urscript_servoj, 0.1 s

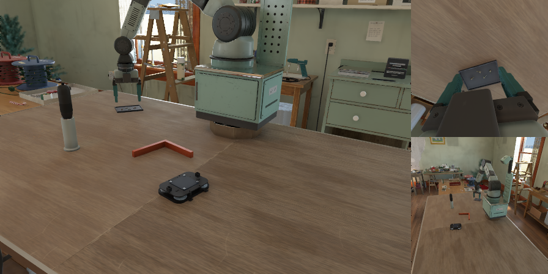R joints 94 54 16 106 -32 24 -102, 64 -489 59, 0 0 -100, 73 -68 0, 86. Camera 1023 477 414, -80 -48 -37, -52 85 3
servoj([1.6467, 0.9449, 0.2754, 1.8552, -0.5586, 0.4195, -1.7853])
rq_move(23)

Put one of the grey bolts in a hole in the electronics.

servoj([1.6483, 0.9653, 0.2562, 1.8359, -0.5550, 0.4056, -1.7706])
